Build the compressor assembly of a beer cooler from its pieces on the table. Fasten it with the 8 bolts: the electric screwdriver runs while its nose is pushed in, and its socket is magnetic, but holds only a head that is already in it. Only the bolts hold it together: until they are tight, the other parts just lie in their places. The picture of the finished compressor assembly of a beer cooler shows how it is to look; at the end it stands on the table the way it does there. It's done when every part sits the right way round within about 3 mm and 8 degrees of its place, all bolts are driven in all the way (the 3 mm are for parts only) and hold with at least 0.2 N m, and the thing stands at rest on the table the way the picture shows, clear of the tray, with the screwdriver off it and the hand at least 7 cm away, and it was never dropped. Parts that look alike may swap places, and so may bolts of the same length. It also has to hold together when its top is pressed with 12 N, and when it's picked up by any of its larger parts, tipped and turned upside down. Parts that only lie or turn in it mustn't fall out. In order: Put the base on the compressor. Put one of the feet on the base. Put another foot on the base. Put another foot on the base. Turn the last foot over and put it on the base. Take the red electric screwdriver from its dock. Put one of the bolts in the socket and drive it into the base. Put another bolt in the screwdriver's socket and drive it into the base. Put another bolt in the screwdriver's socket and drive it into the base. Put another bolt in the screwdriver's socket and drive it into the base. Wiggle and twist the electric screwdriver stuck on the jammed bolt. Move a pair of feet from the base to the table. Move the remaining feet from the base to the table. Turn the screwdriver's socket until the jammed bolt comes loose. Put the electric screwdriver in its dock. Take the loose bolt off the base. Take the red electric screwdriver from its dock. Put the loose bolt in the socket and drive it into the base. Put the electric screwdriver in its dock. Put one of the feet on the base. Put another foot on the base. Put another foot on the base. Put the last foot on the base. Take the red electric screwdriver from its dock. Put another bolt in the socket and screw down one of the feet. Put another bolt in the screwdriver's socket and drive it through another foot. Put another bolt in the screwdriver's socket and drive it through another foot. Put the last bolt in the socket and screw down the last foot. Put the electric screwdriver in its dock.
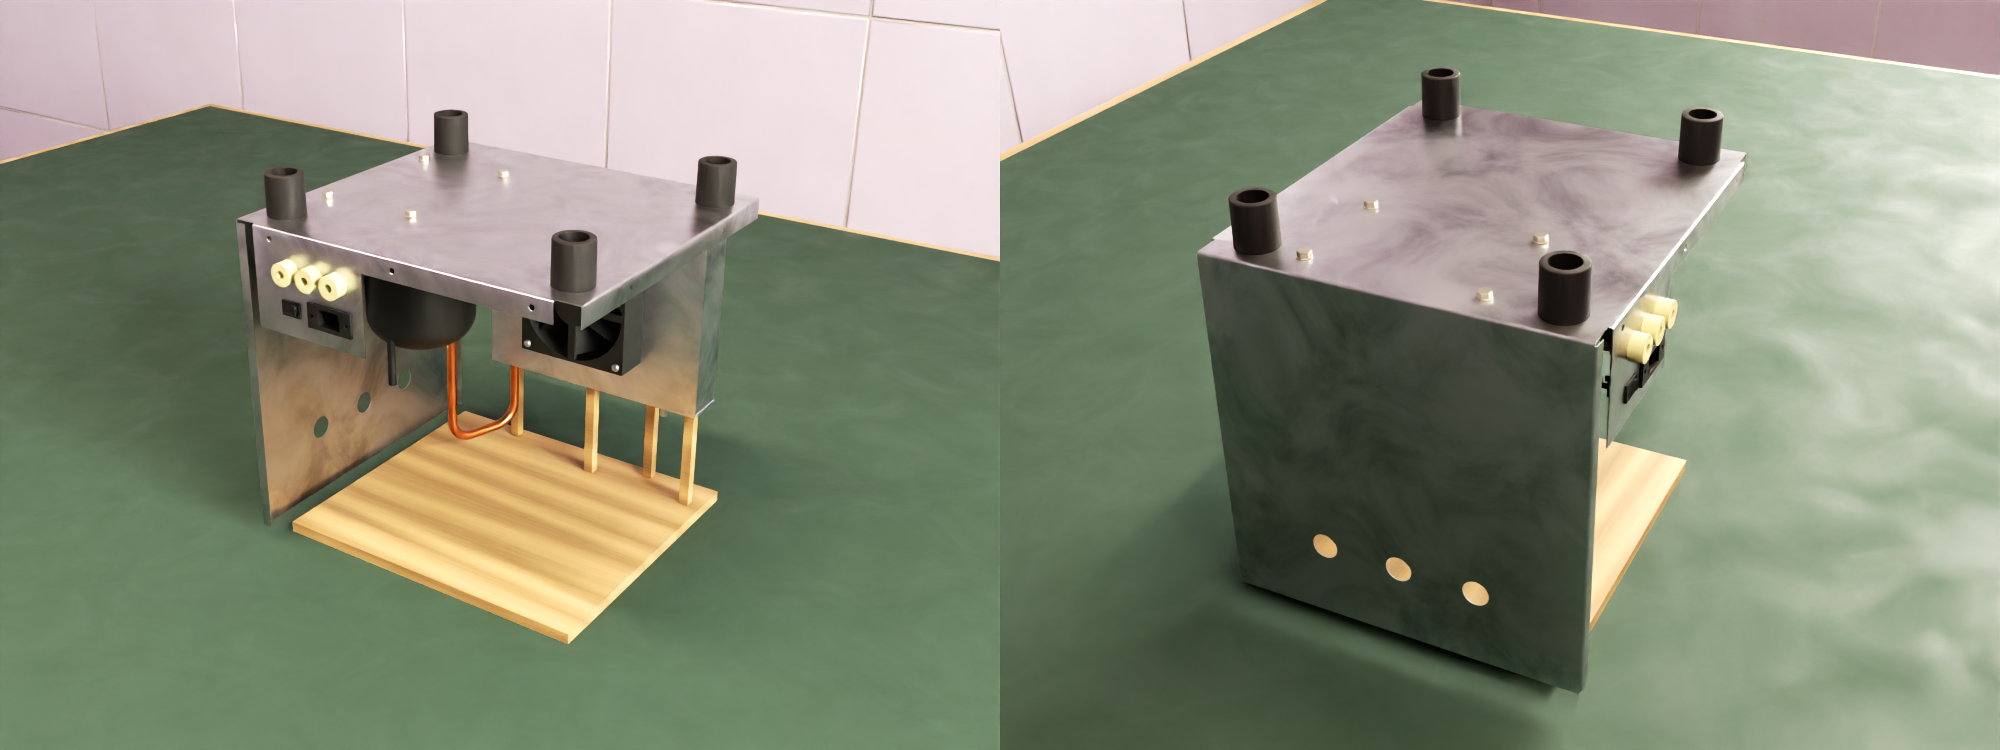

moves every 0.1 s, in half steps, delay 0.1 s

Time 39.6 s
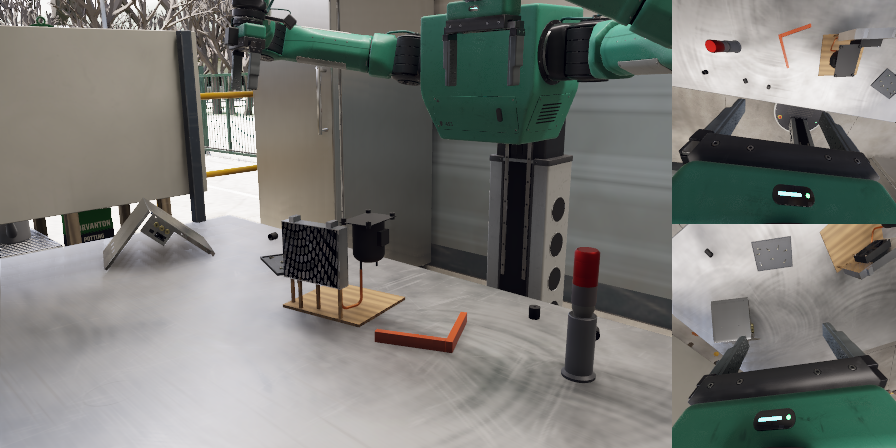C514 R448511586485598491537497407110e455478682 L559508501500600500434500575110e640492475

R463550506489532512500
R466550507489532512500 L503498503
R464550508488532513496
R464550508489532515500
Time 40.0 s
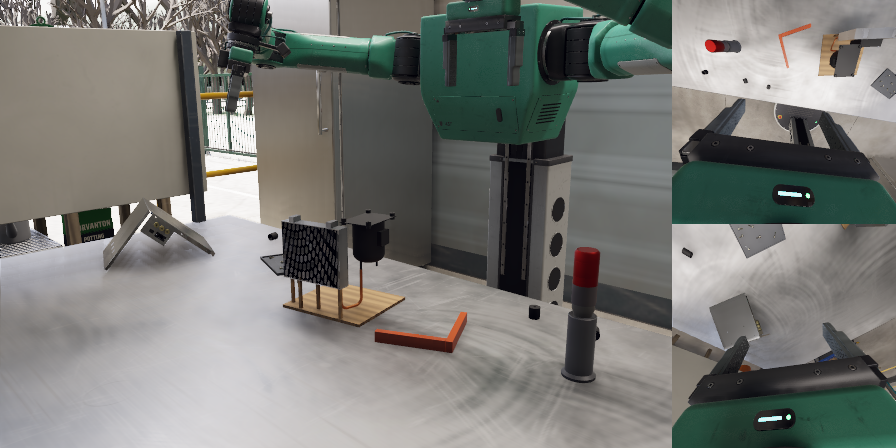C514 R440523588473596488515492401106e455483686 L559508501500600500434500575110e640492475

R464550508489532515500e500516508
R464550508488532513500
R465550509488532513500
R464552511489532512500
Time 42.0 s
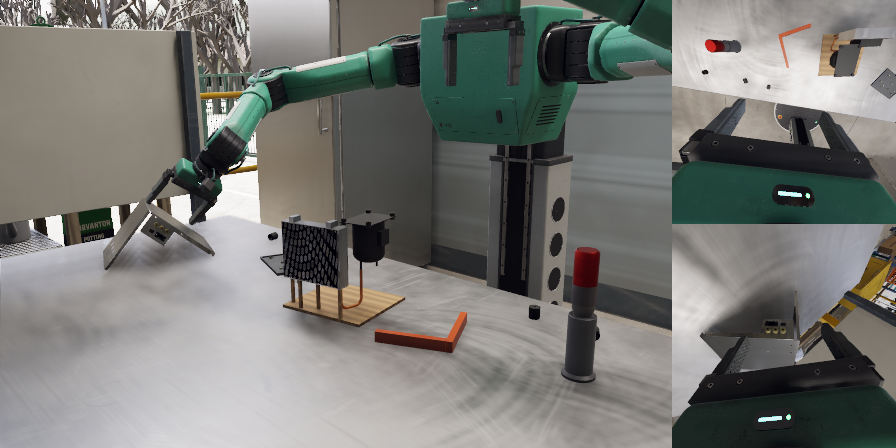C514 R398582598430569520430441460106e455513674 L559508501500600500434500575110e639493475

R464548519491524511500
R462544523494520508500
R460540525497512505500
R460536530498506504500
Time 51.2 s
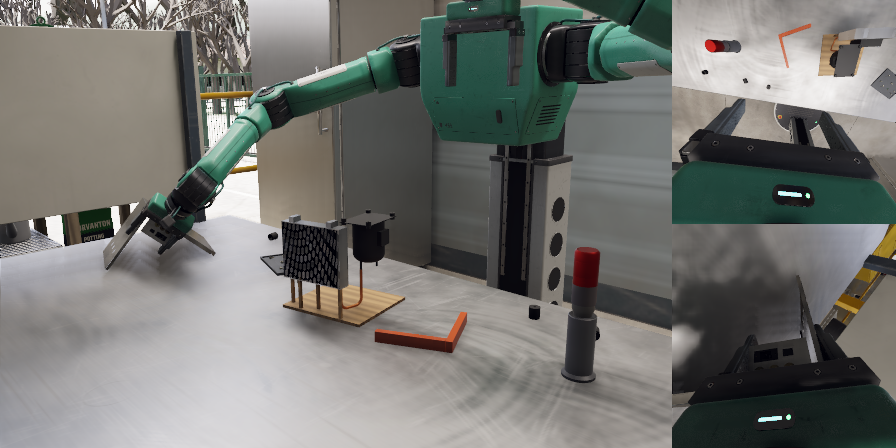C514 R380599610429565526430435472081e457522671 L559508501500600500434500575110e639493475

R503480500
R503472500
R509470498503498500500
R515470492504496499500
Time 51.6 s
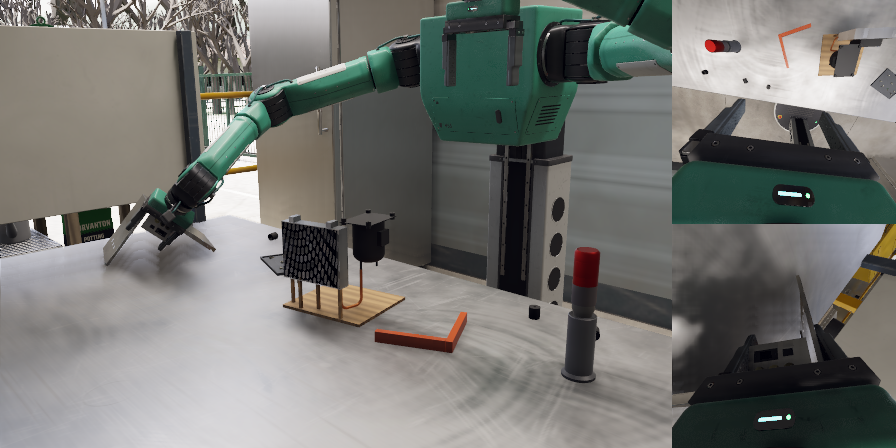C514 R381594609429566525430435471081e457520672 L559508501500600500434500575110e639493475

R531468486507490499500
R545466481508484500500
R561460472510476499500
R574454469511472498500
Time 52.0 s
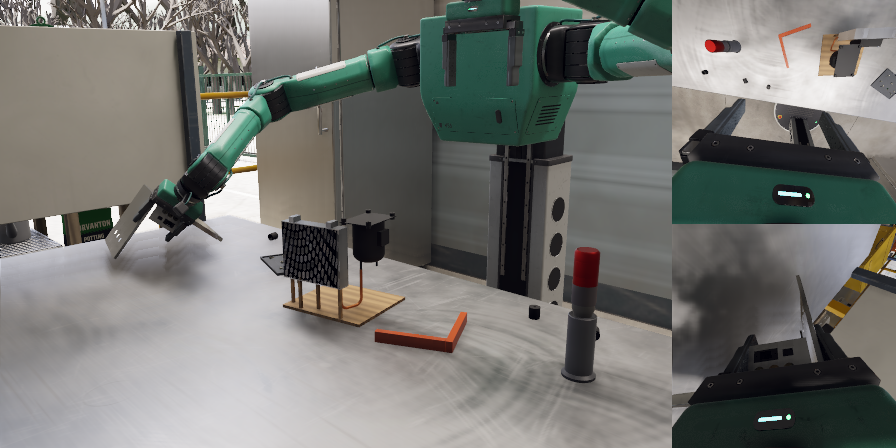C514 R389588605427565520433437460081e456516676 L559508501500600500434500575110e639493475

R584450462514468498500e495470510
R584448459516468499500
R585450457516468499500
R585452457516468497500
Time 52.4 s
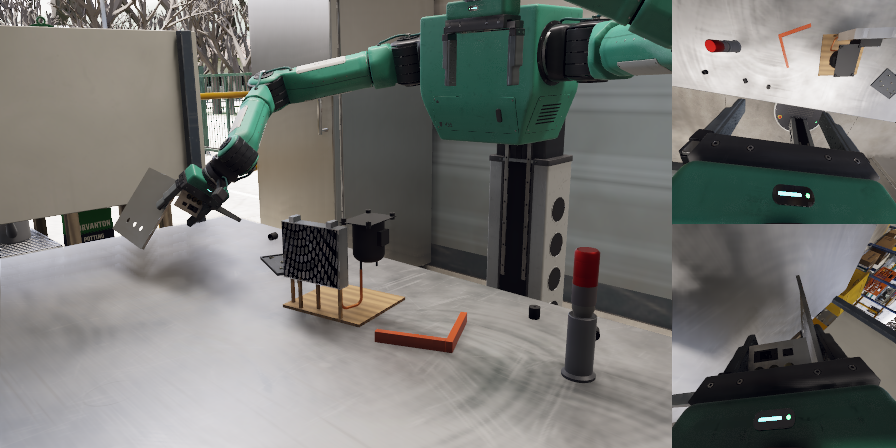C514 R409577595424564507447444437081e455510679 L559508501500600500434500575110e639493475

R585450457514468498500
R583450458514468498500
R585448457514468498500
R587448457514466498500
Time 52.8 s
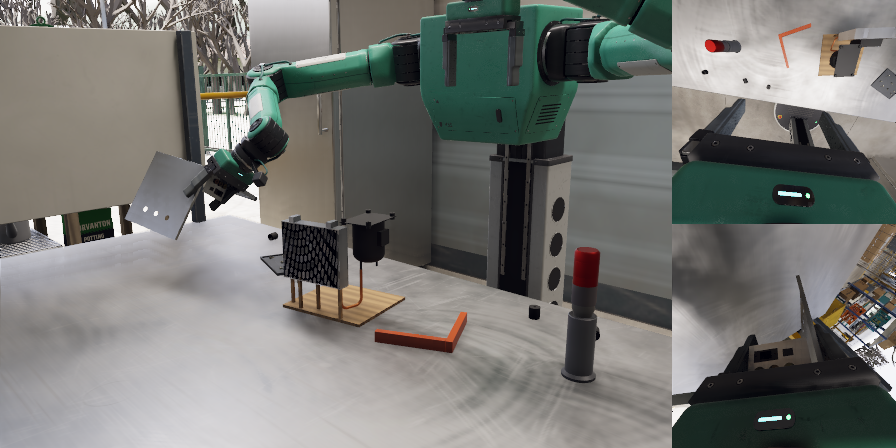C514 R425568587424565497461451422081e454505677 L559508501500600500434500575110e639493475

R592448456516466499500
R593448457516466499500e496470463
R592446458516468499500
R589446461514468498500
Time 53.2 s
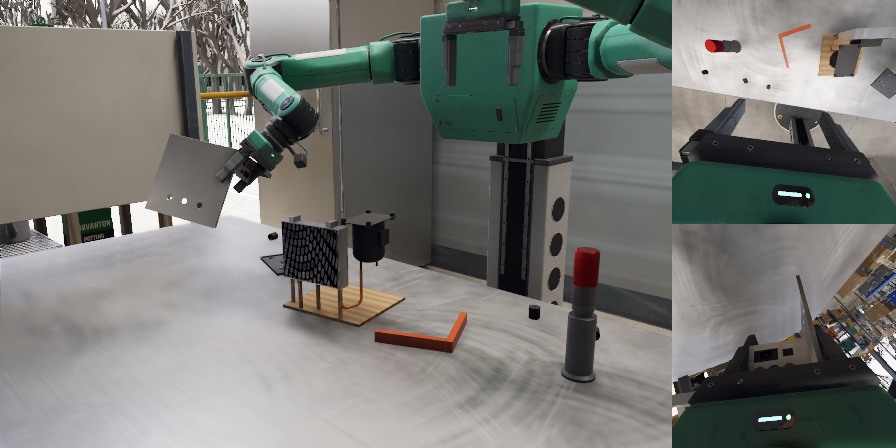C514 R444557577427567485481460410081e453499671 L559508501500600500434500575110e640492475

R589448461514466498500
R584448462513468499500
R586448461513468499500
R590448460514466498500
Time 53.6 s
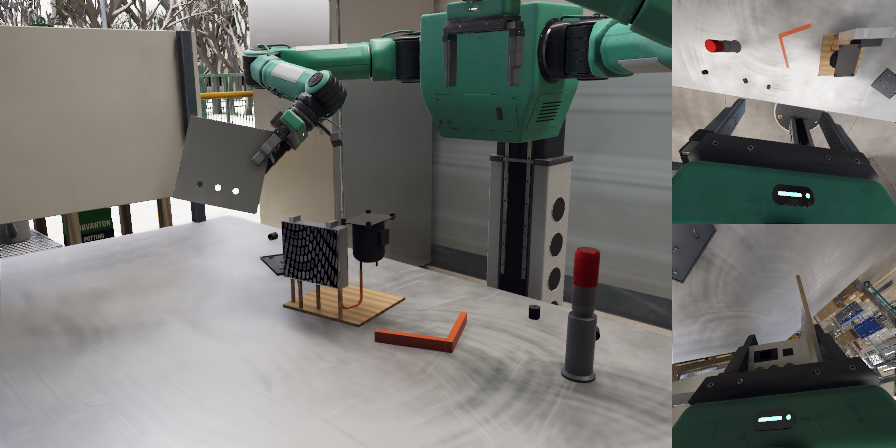C514 R463546569434570475504470405081e453493662 L559508501500600500434500575110e640492475

R589448461516466499500e507460442
R587450462514468501500
R587450462513468499500
R589448461513468499500
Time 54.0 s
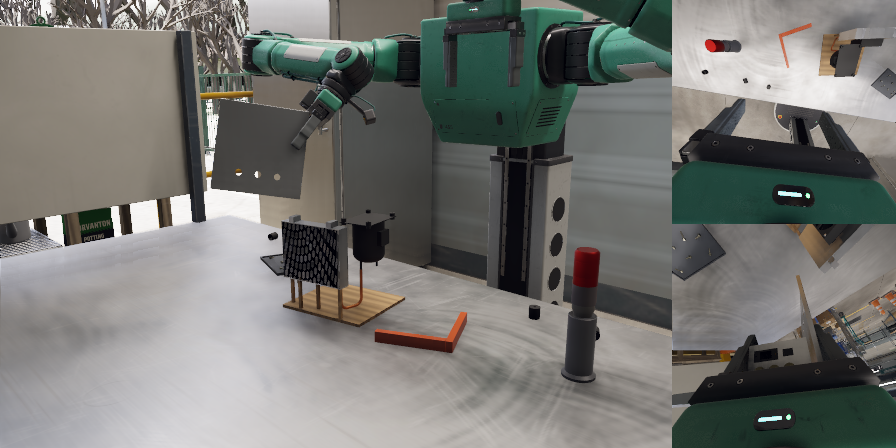C514 R481536560442575467527480406081e455485650 L560508501500600500434500575110e639493475

R591448461513468499500
R589448461513468499500
R587448460513468499500
R586448461513466499500
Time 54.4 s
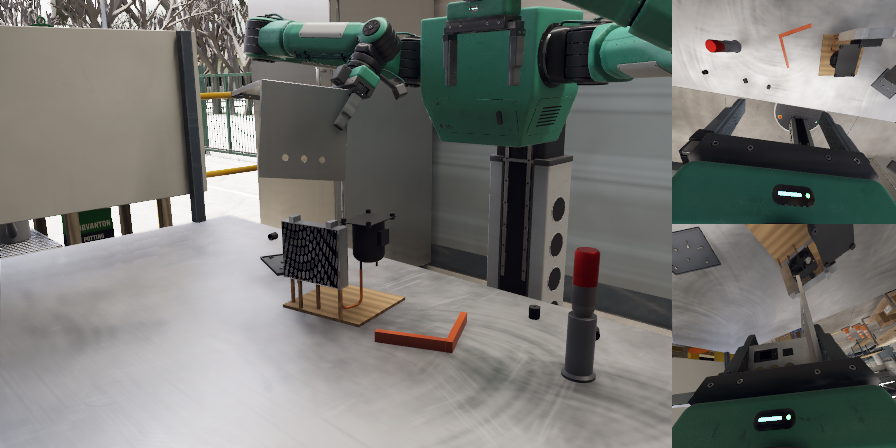C514 R501526551452579462550489414081e460477636 L560508501500600500434500575110e639493475

R586446461513466499500
R586448464511468498500
R588450464511470498500
R585456466511472501500
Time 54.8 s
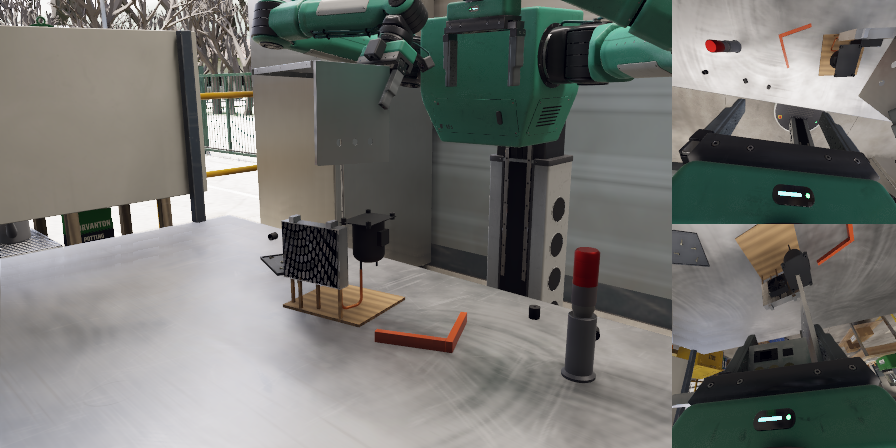C514 R520515542463584460569496428081e468470623 L560508501500600500434500575110e639493475

R572474473508474500500
R553498482506480500500
R533528492503488500500
R517554498500494500500
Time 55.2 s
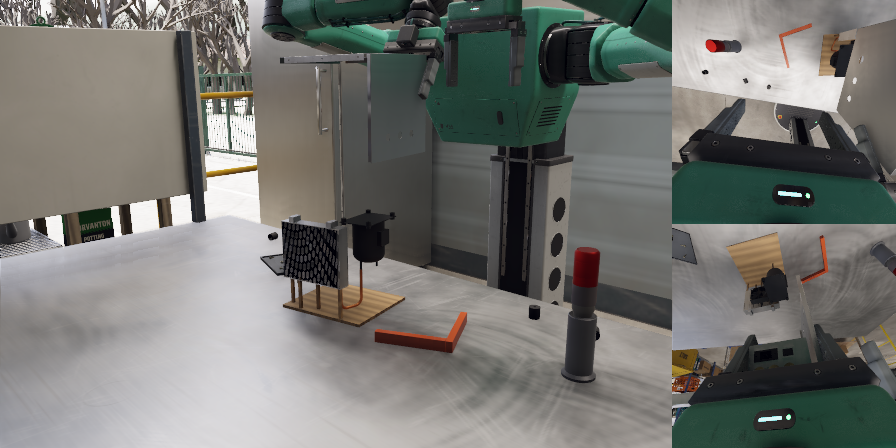C514 R532515537469587460579500439081e474469614 L560508501500600500434500575110e639493475

R507578502500496500500
R504592504
R501598504
R500594503
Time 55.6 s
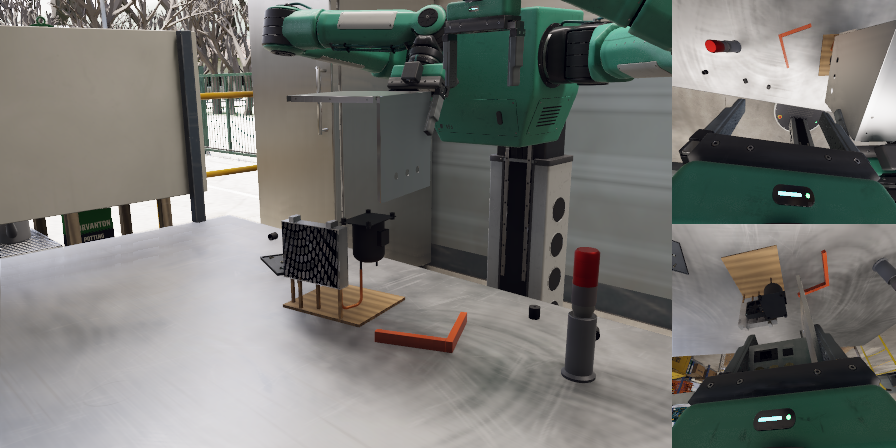C514 R533535537470587460580500441081e473479611 L560508501500600500434500575110e639493475

R497590503
R497586503
R496578501
R494576500
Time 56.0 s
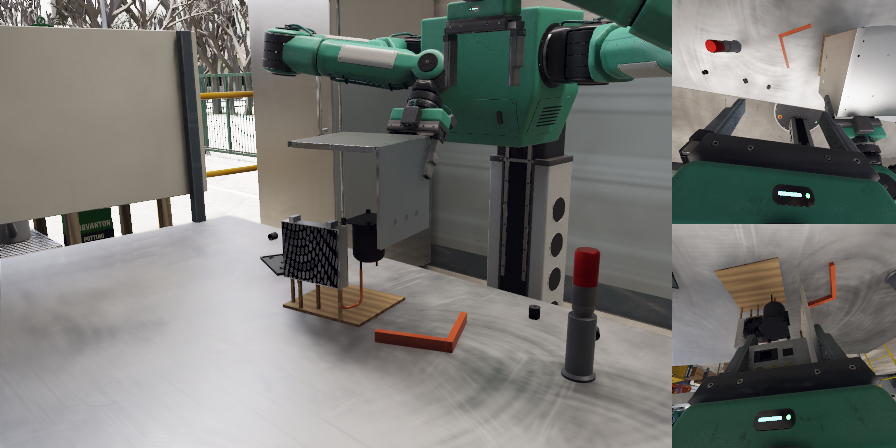C514 R532554536471587460581500441081e473490609 L560508501500600500434500575110e639493475

R494572500
R496566501
R497556500
R499546501
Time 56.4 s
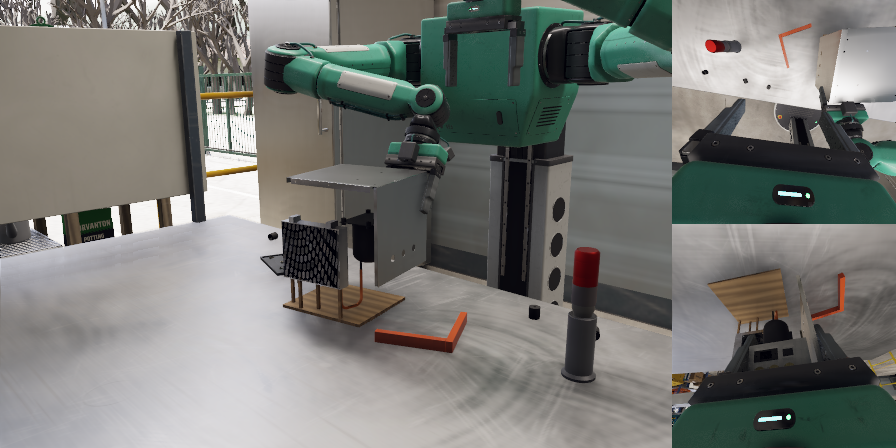C514 R531570535470587460580500441081e474499608 L560508501500600500434500575110e639493475

R500530503
R499514501
R500506503
hold
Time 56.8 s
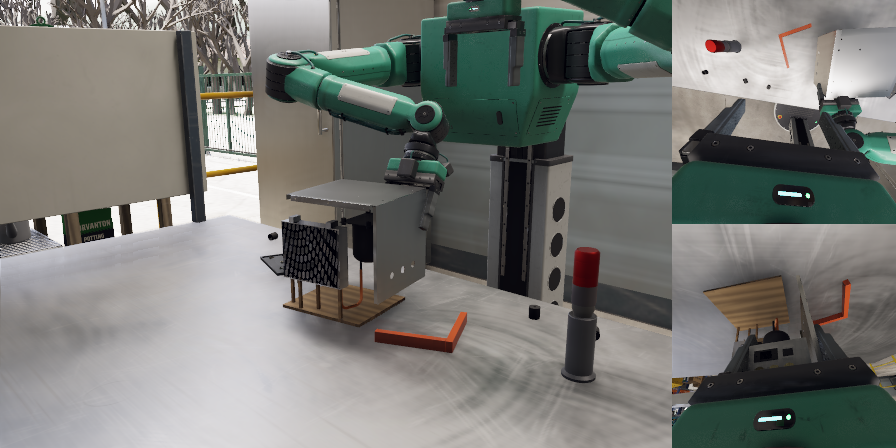C514 R531575535471587460580500441081e474502608 L560508501500600500434500575110e639493475

hold
R500494503497500503500
hold
hold
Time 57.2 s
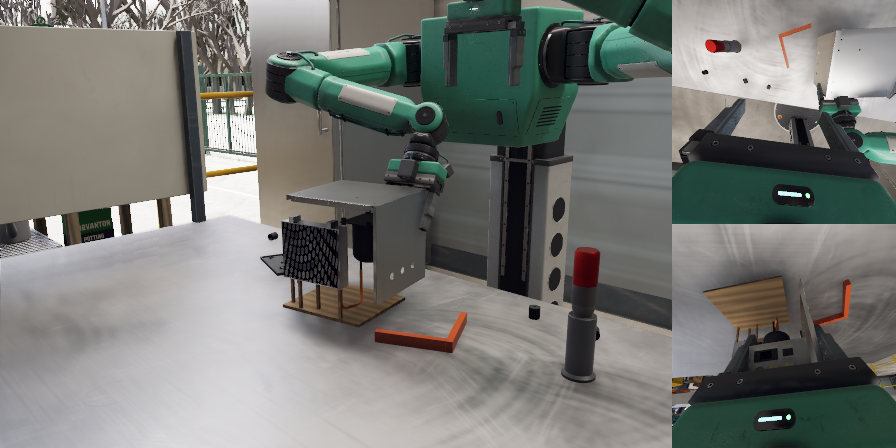C514 R531575535470586460580500441081e474502608 L560508501500600500434500575110e639493475

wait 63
R500498503
R496504501
R489510502497502500500
R481516503
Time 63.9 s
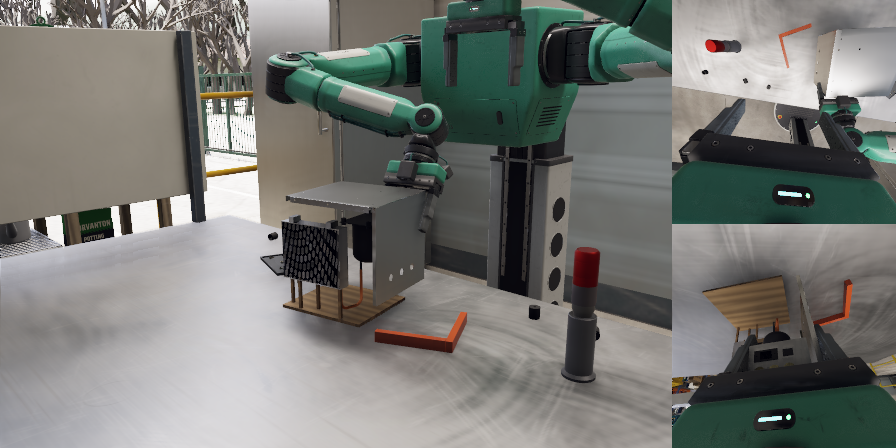C514 R530576535470586460580500440081e474503609 L560508501500600500434500575110e639493475

R477520507
R481518509
R487516509
R494512508
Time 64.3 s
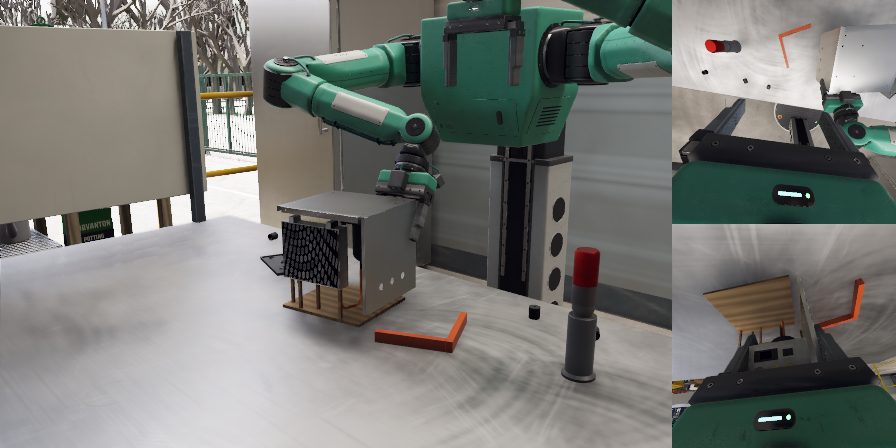C514 R526581536470586459580499440081e472505612 L560508501500600500434500575110e639493475

R497510508
R498508507
R498504507
hold
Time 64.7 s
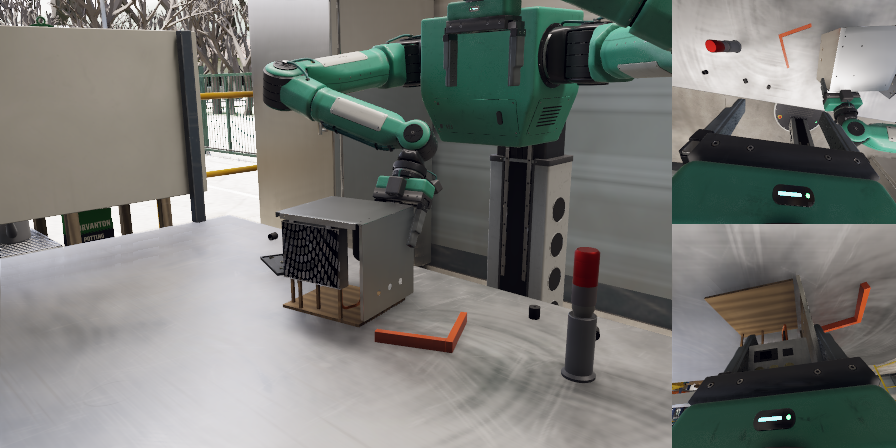C514 R525584537470586459580499440081e471507613 L560508501500600500434500575110e639493475

hold
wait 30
R501498501
R500500503
R500500503
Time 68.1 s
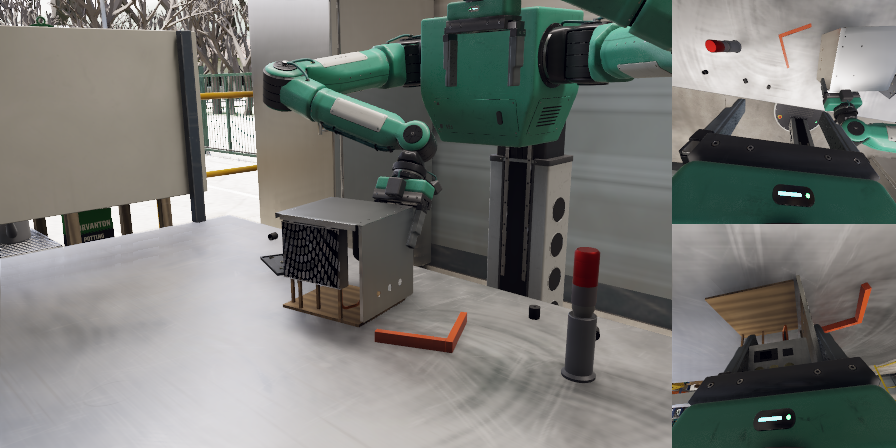C514 R525584537470586460580500440081e471507612 L560508501500600500434500575110e639493475

R500500503
R500500503
R500498503499498501500
hold
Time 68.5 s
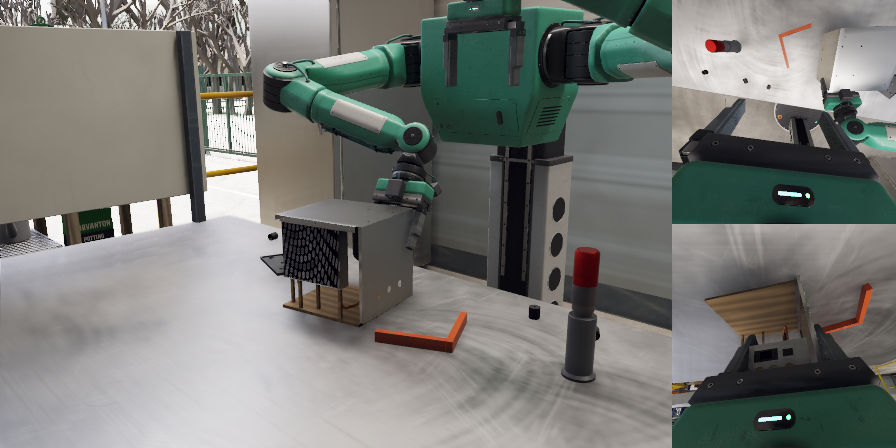C514 R525585537470586459580499440081e471507613 L560508501500600500434500575110e639493475

R500498503499500501500
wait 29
R500496503
R500496503500500500500
hold
hold
R500496503500500500500
hold
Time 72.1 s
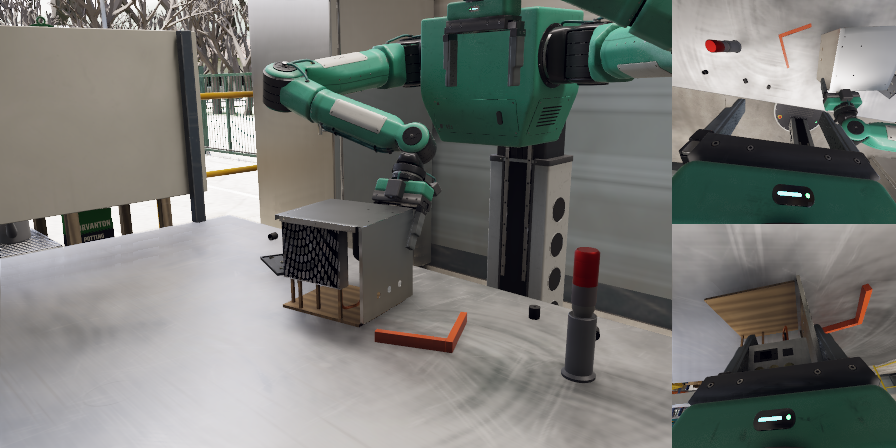C514 R525585537470586459580499440081e471507613 L560508501500600500434500575110e639493475

hold
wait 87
R500496503500500500525
R500498503
hold
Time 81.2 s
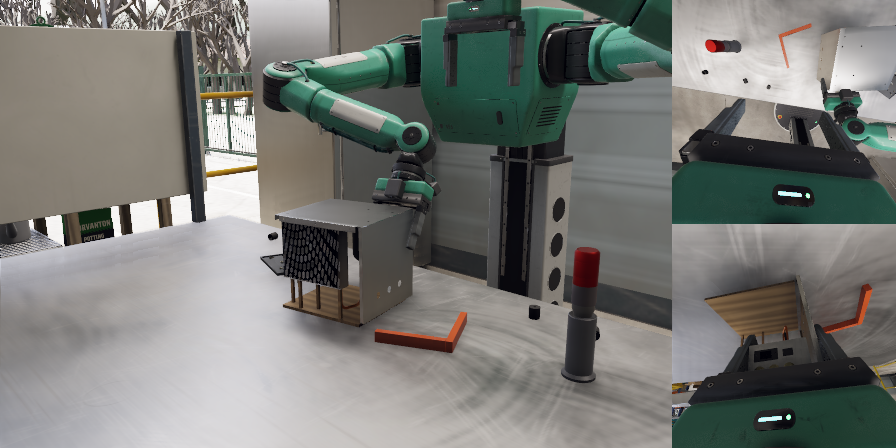C514 R525584537470586459580499440103e471507613 L560508501500600500434500575110e639493475

hold
hold
R503496503 L503504503
R505490509 L507512502497498503500e517496501
R512480516 L517526498496496504500e540488502
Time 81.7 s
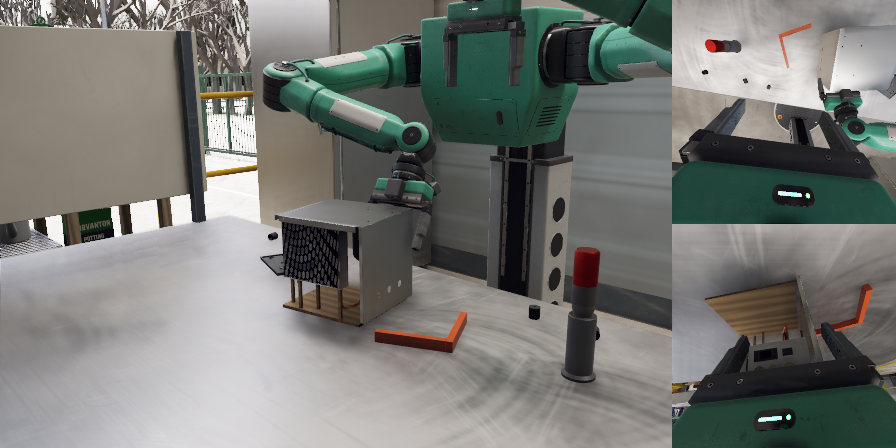C514 R525584537470586459580499440106e471507613 L560509501500600500434500575110e641493475

R516472524 L527540494493492504500e558484505
R520464531e494490505 L536560489490490507500
R524458535 L542578487487488509500e577520511
R519460539 L543586485487488509500
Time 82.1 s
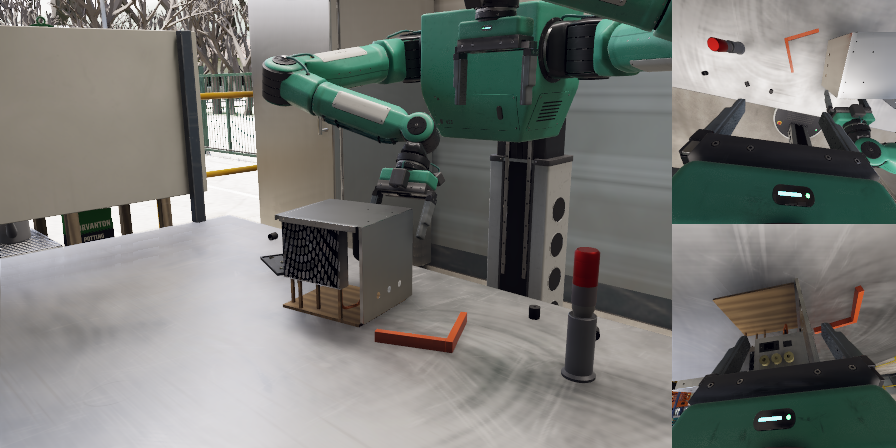C514 R529578542470586459580499440106e470504613 L566521499496600493429502570110e655494477

R509466546 L546584486485488511460
R493484558 L549590486485486511460
R474496564 L549588486487486509460
R458506573500498500500 L549590486487486509464
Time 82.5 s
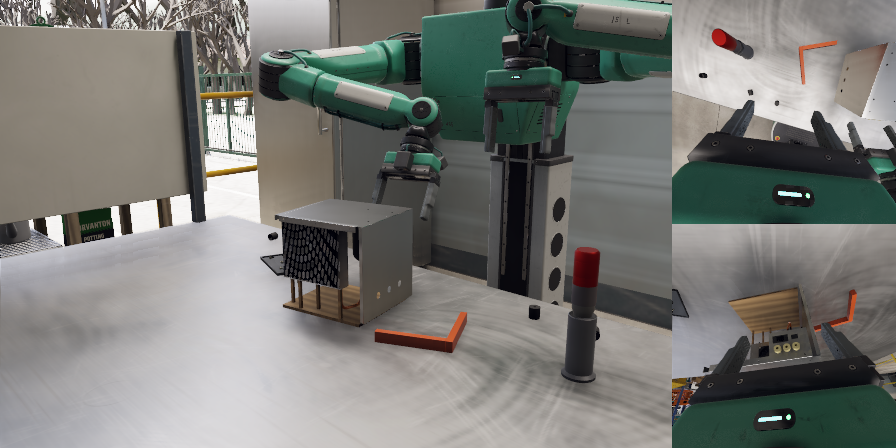C514 R529573553470586459580499440106e466501620 L576540495490598482422503563066e673499482

R446510581 L549590486485486511500
R442514585500498500500 L550588487485486511500
R442516585499498501460 L552588486485488511500
R440516586499498501460 L552588483485488511500
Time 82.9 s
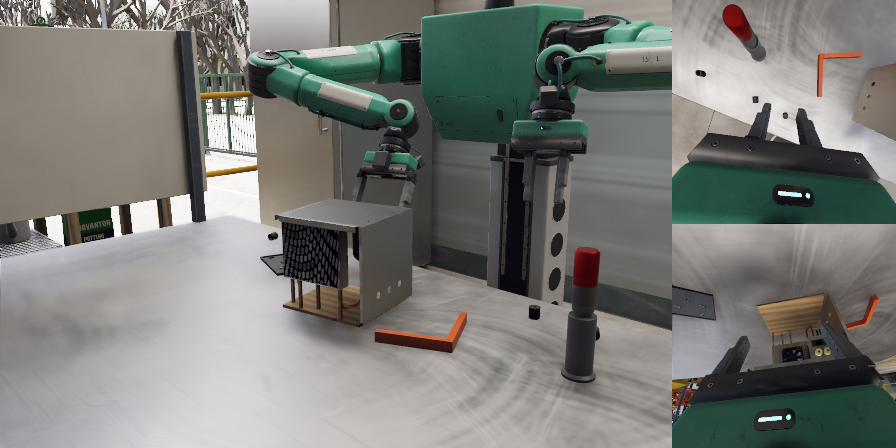C514 R518575569471586458581499442105e457500641 L587560491485595471416503554038e687500490

R438518590500498500460 L551590482485486511500
R439518587500498500464 L548590481487486509500
R439520584 L545590481487486509500
R439518584e505508646 L540586485487488509500
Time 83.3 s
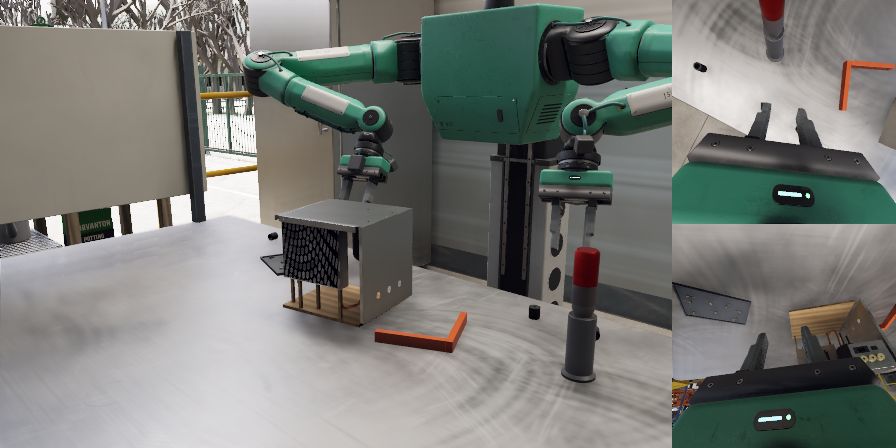C514 R504579588472586457582499443038e453499671 L598580487482590460411502545038e694500494

R440518586499498501500e519518663 L537580491488490508500e501516501
R441516587e537520671 L532568493491492505500
R439514587e553514664 L520554493493494504500
R437518586501498501500 L511546498
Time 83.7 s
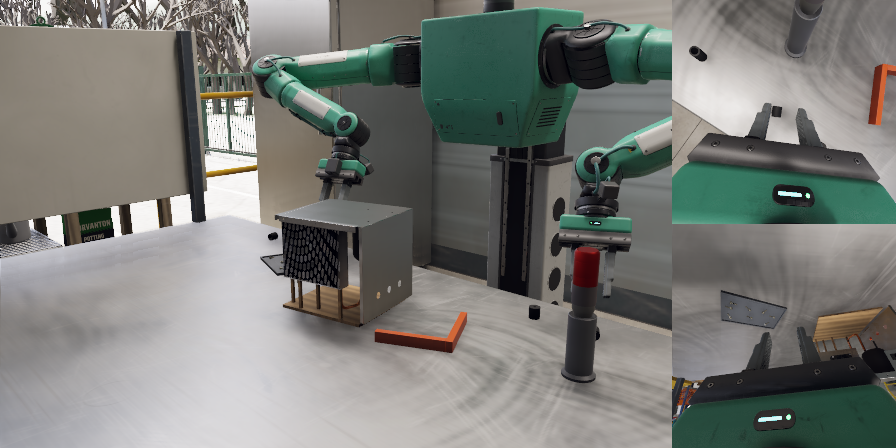C514 R491583606472585456583499444038e461503707 L605597484480585452408500538038e694504494

R437518583 L504528499
R442520582499498501500 L503514500
R441518585
R440518589
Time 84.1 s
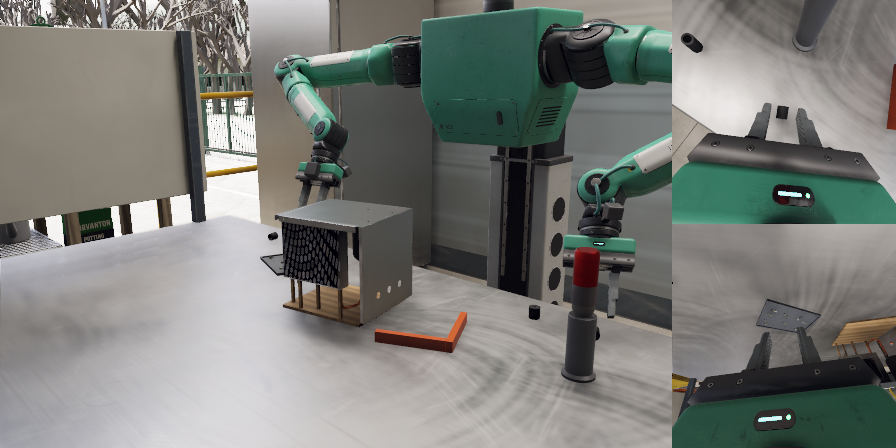C514 R478588624472585456584500446038e476500733 L606603483481585451407500537038e693506493

R439518587500498500500
R439520587
R441518585499498501500
R448520576
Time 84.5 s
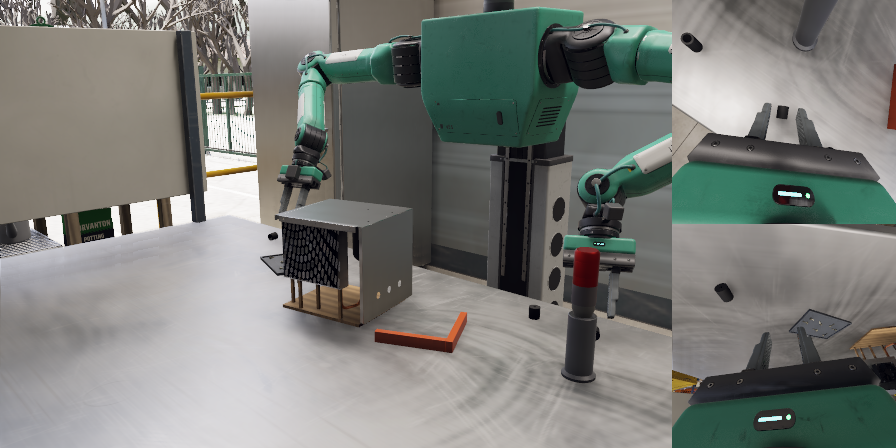C514 R465592643472585455585499447038e491497748 L606602484481585451407501538038e693506493

R452528567
R463532549
R474532531
R488526516501498501500
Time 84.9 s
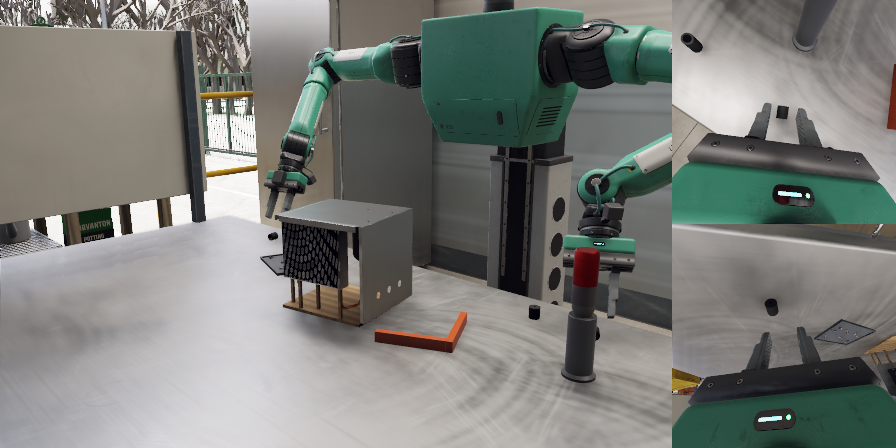C514 R455598655472585455585500447038e494495750 L606602484481585451407501538038e693506493

R497520505
R501512501500500500500
hold
hold
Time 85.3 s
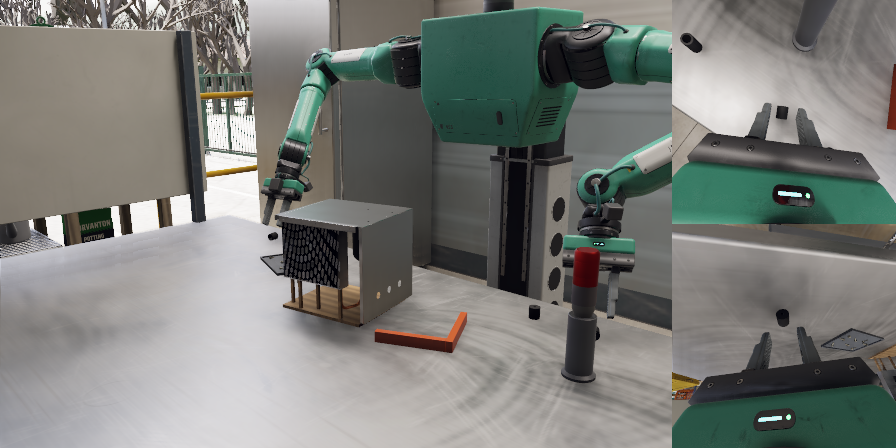C514 R454602657472585455585500448038e493496749 L606602484481585451407501538038e693506493

R503498500
hold
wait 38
L501498501499500501500
R501498501501500499500 L501500501497500503500
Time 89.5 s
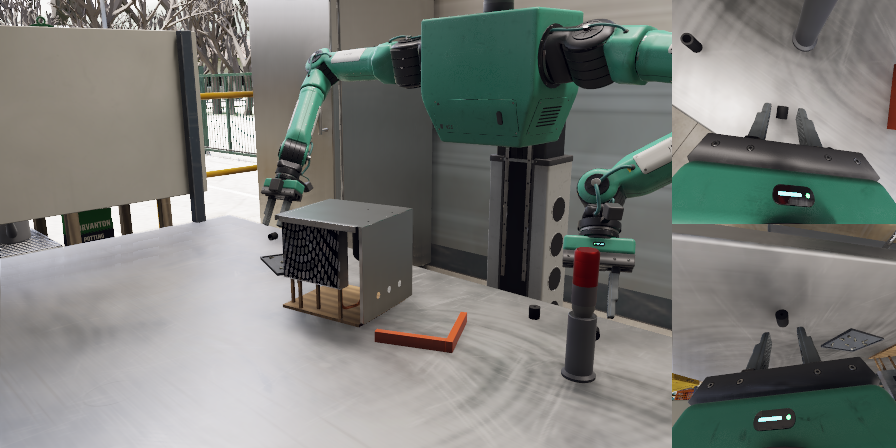C514 R454602657472585455585500448038e493496749 L606602484480585451407500538038e693506493

R501500501507500496500 L501500501494500503500
R501502501512502492500 L503500503488500505500
R501504501518502490500 L501502504483500508500
R501502499524502484500 L503508506480500507500
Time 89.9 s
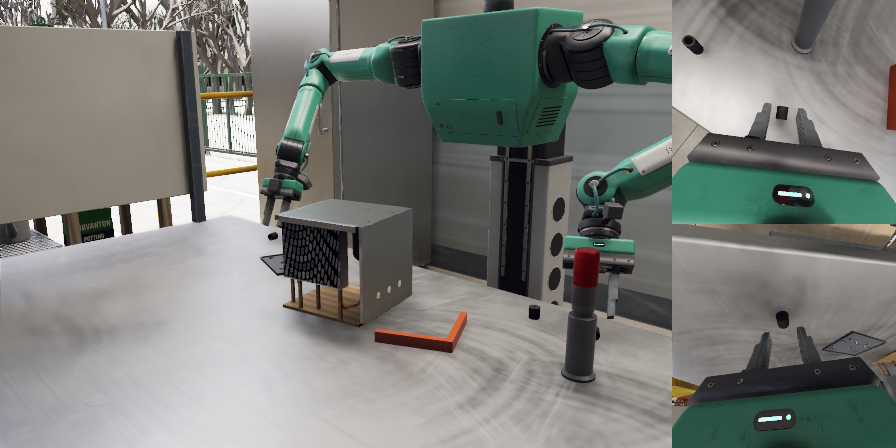C514 R454603657476590462585500447038e490496747 L606603484477580444407500538038e692507493

R503502497528502480500 L503514503480500507500
R501502499531502480500 L504518502484500506500
R503502500531502480500 L503522503490500507500
R503502500531502480500 L500520503
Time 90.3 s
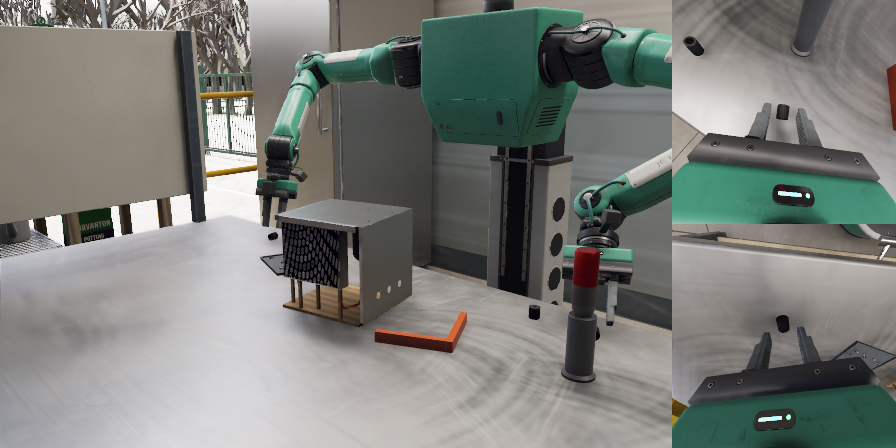C514 R454604656492599486584499445038e483498740 L606607485473571435407500538038e689512492

R501502501531502480500e453506448 L501516501
R500500500532502479500 L501510501
R500500500531502478500 L503506500
R503498500529502479500e457508440 L503504500499500499500
